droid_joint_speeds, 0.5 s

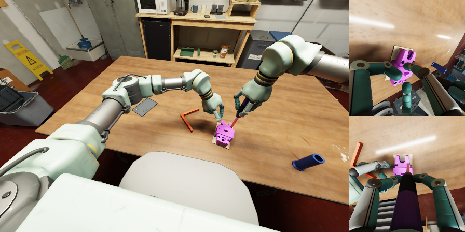R joints 101 41 -96 102 -116 107 -19, 499 -202 180, 1 2 -100, -70 -72 -2, 26, tips 0 -20 146, 19 11 146, -18 11 146. L joints 78 11 -85 82 -105 66 -3, 527 -134 92, 0 -60 -80, 64 -62 46, 10, tips 0 0 147, 16 -9 108, -16 -10 108. Torso joints 294. Base. Camera 102 15 564, 61 14 -78, 22 -98 0

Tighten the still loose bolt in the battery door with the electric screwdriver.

[-0.03, 0.00, 0.00, 0.00, -0.02, -0.03, 0.02, 0.92, 0.000, 0.000, 0.000, 0.000, 0.000, 0.000, 0.000, 0.000, 0.000, 0.00, 0.00, 0.00, 0.00, 0.00, 0.00, 0.00, 0.93, 0.000, 0.000, 0.000, 0.000, 0.000, 0.000, 0.000, 0.000, 0.000, 0.000, 0.000, 0.000, 0.000]
